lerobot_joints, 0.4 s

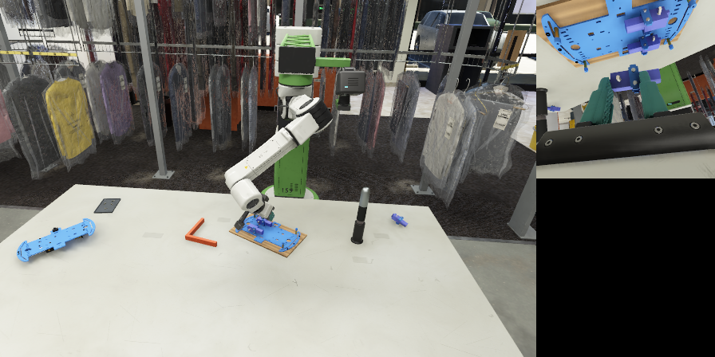R joints -16 104 125 90 43 89 -27, 740 -80 130, -65 21 -73, -43 -90 12, 38. Torso joints 386. Base. Camera 1752 6 810, -88 -7 -46, -9 100 2
{"j1.pos": -15.7, "j2.pos": 104.0, "j3.pos": 125.2, "j4.pos": 90.1, "j5.pos": 43.0, "j6.pos": 89.1, "j7.pos": -27.0, "grip.pos": 40, "t1.pos": 386.2, "forward.pos": 0.0, "left.pos": 0.0, "turn_left.pos": 0.0}

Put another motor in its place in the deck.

{"j1.pos": -14.6, "j2.pos": 97.8, "j3.pos": 127.8, "j4.pos": 87.7, "j5.pos": 53.0, "j6.pos": 89.0, "j7.pos": -29.1, "grip.pos": 27, "t1.pos": 388.1, "forward.pos": 0.0, "left.pos": 0.0, "turn_left.pos": 0.0}
